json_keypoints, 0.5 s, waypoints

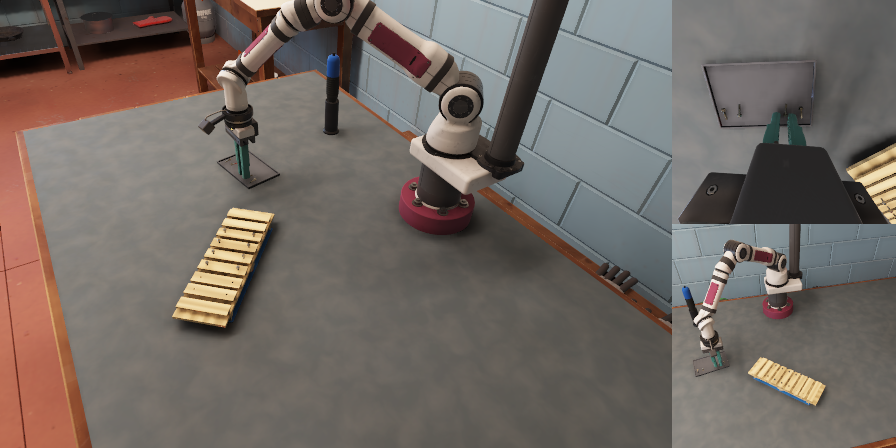R 339 -335 22, 0 0 -100, -5 100 0, 11. Camera 667 580 685, -42 -63 -66, -85 53 4
{"arm": {"points": [338.8, -335.1, 142.0, 339.9, -350.8, 22.1, 338.3, -319.9, 22.0]}}

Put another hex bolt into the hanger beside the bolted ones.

{"arm": {"points": [338.7, -335.0, 133.7, 340.0, -350.8, 13.7, 338.1, -319.9, 13.6]}}
